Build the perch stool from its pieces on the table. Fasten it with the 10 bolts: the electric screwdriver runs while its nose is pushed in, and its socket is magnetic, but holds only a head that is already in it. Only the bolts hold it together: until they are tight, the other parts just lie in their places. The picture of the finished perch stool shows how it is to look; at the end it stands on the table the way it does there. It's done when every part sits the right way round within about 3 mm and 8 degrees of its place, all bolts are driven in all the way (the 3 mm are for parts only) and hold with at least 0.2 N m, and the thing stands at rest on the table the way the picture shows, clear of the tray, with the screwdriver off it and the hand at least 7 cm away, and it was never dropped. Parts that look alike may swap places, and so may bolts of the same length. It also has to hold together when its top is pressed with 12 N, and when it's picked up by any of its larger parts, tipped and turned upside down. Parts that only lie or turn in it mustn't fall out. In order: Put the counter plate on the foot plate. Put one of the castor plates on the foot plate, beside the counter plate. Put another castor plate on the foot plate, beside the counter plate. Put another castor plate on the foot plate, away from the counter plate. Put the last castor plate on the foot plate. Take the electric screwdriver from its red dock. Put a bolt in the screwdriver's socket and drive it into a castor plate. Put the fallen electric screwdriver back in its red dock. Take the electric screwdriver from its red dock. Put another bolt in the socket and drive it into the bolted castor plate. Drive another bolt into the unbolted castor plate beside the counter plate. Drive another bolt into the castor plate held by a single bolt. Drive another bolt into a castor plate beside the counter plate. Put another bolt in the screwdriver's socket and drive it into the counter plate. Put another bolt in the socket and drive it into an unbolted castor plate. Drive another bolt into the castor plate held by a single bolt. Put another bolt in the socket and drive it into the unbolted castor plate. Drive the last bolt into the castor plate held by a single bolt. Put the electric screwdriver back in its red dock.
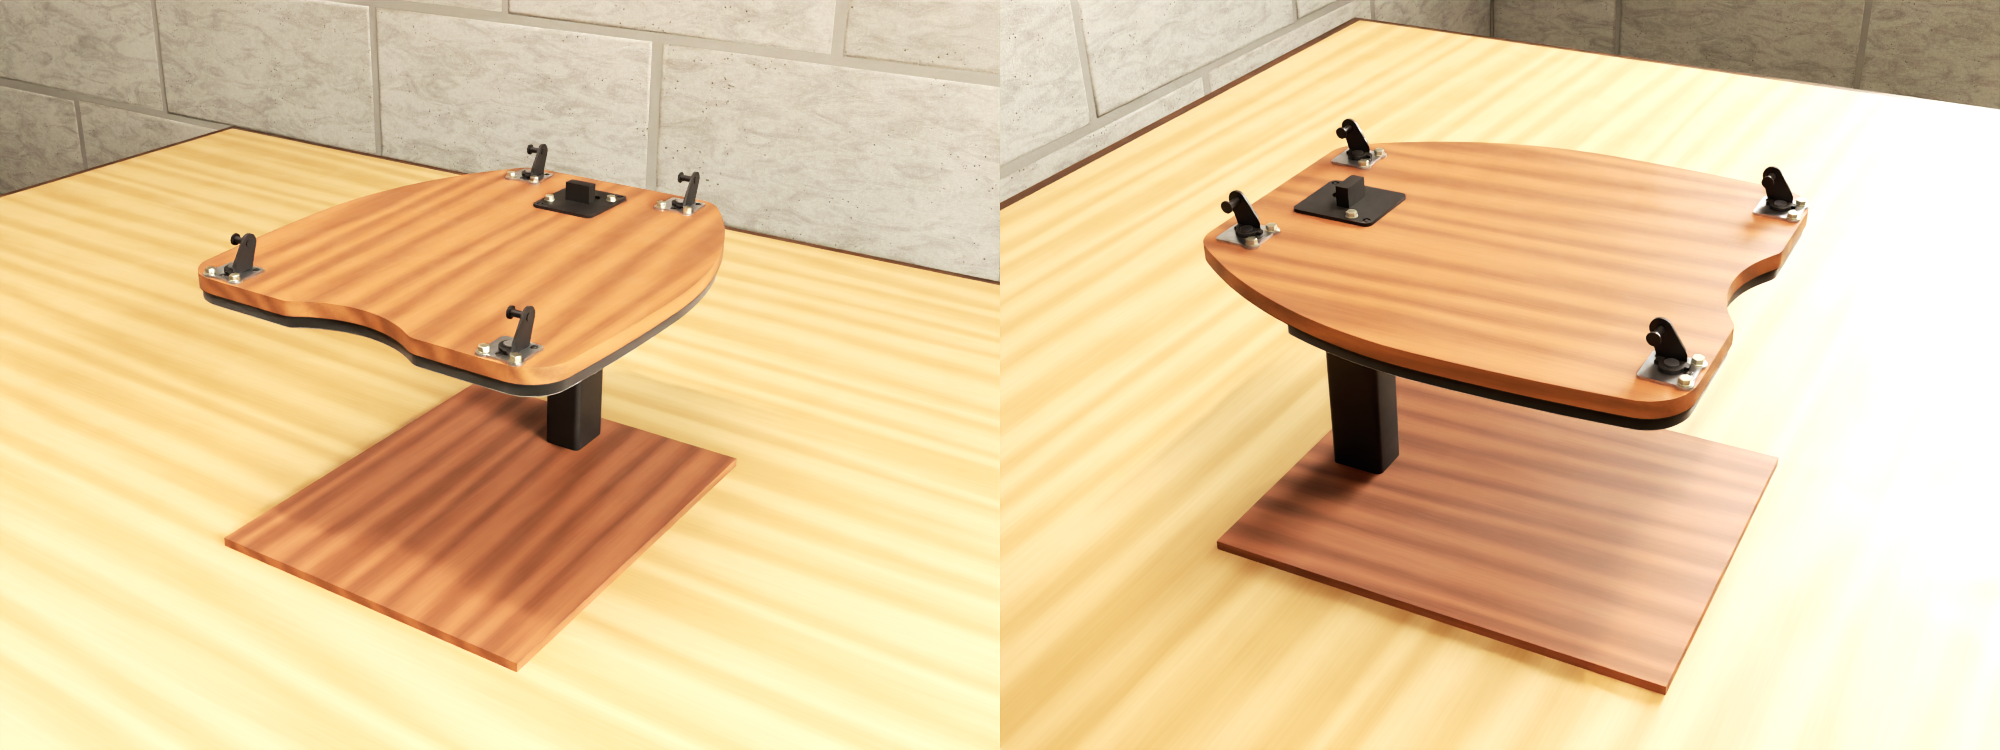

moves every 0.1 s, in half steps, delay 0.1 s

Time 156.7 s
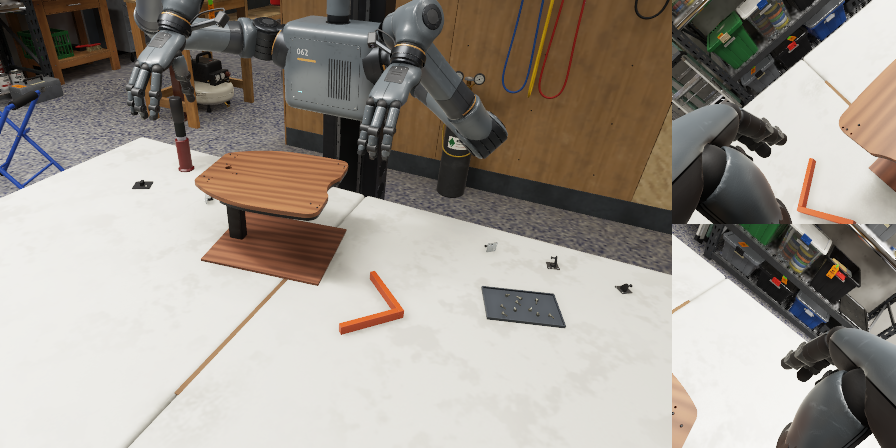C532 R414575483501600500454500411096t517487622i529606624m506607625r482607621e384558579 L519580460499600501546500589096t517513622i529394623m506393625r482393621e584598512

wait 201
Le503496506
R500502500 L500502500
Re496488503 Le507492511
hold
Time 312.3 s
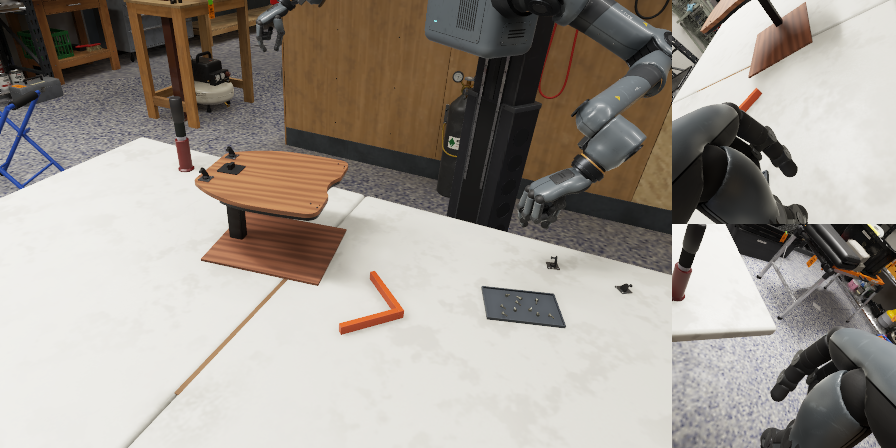C532 R443585662500600500402500481012t517526623i525567625m506544575r487540567e537491703 L610631463499600502600501507013t517474623i525433625m506456575r487460566e681556531

L561542483500504498500
L552532486
L542524489500502500500
L531518492
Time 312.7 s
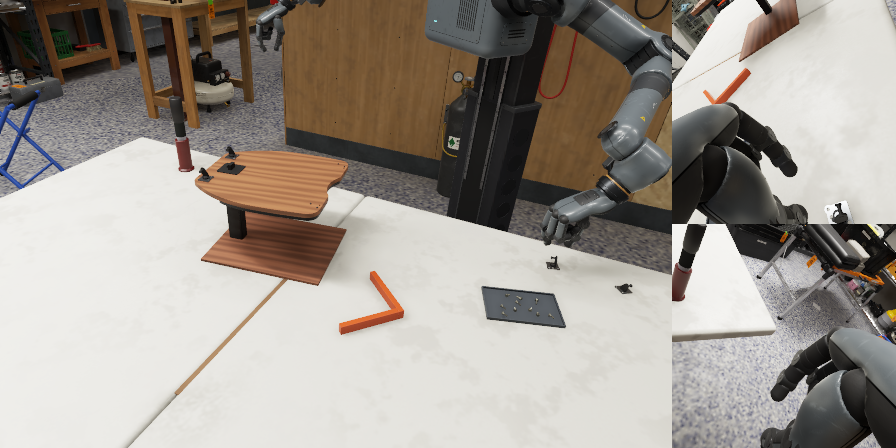C532 R443585662500600500402500481012t517526623i525567625m506544575r487540567e537491703 L622638460499600502600500505013t517474623i525433625m506456575r487460566e680558532

L517510496
L506504499
hold
hold
hold
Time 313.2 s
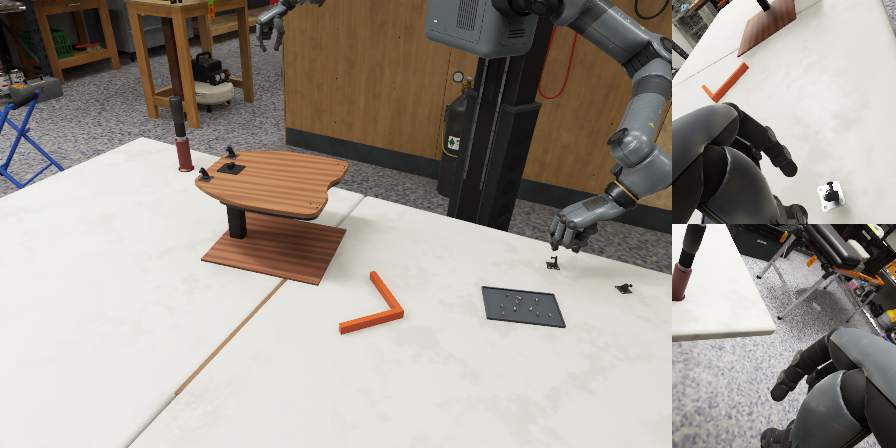C532 R443585662500600500402500481012t517526623i525567625m506544575r487540567e537491703 L624640459500600502600500505013t517474623i525433625m506456575r487460566e680558532

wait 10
L500502502
L497512512500498500500
L496522520
L497528522500496500500
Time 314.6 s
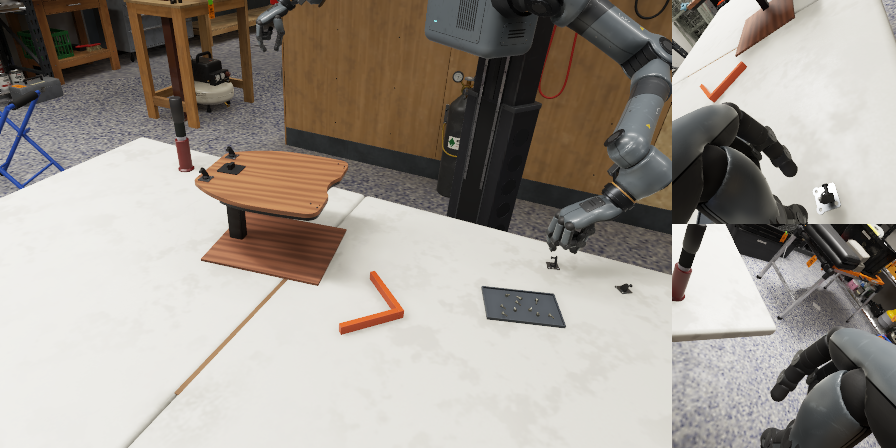C532 R443585662500600500402500481012t517526623i525567625m506544575r487540567e537491703 L623642461500600502600500506013t517474623i525433625m506456575r487460566e680559533

L497532522500494500500
L499528512
L500522504500496500500
L500514500
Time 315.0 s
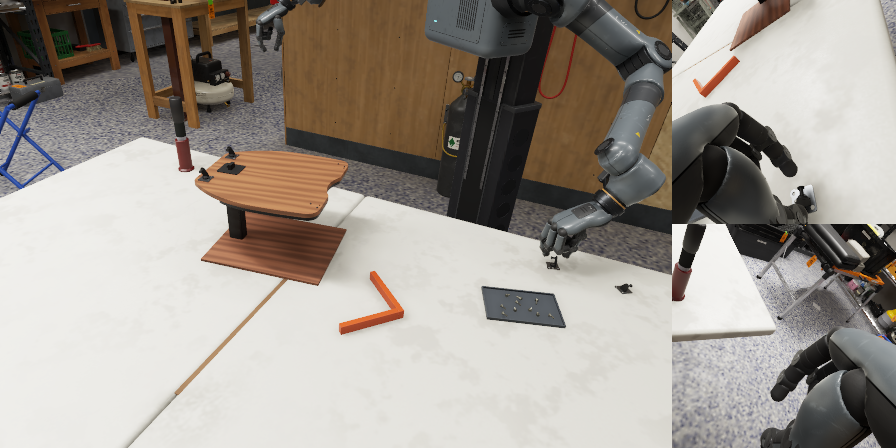C532 R443585662500600500402500481012t517526623i525567625m506544575r487540567e537491703 L623648464500600502600500509013t517474623i525433625m506456575r487460566e679561535

L498508500
L498504502
L500504502
L500504500
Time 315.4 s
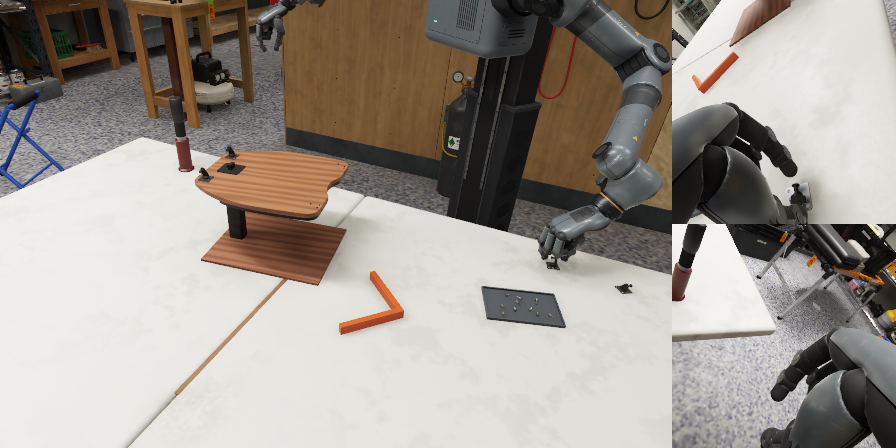C532 R443585662500600500402500481012t517526623i525567625m506544575r487540567e537491703 L623650464500600502600500510013t517474623i525433625m506456575r487460566e679562535

hold
L500502500
L500502500
L500502500
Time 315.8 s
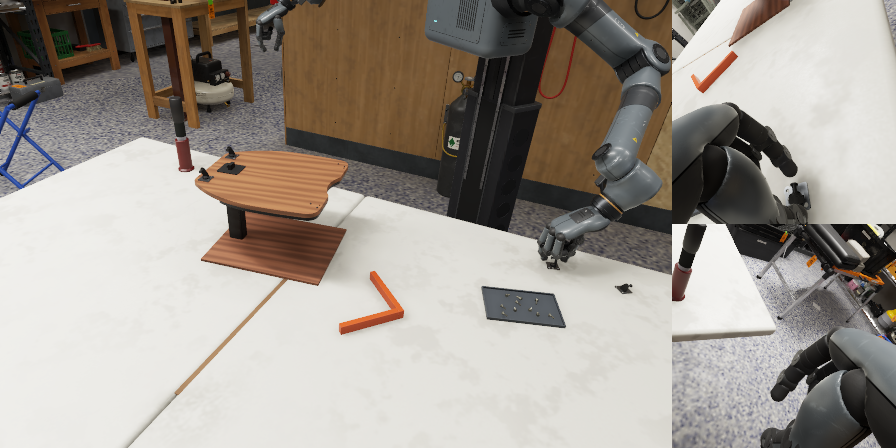C532 R443585662500600500402500481012t517526623i525567625m506544575r487540567e537491703 L623650464500600502600500510013t517474623i525433625m506456575r487460566e678562535

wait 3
Li500502500
Lt500496501i499506500
hold
Lt500496500i499507499
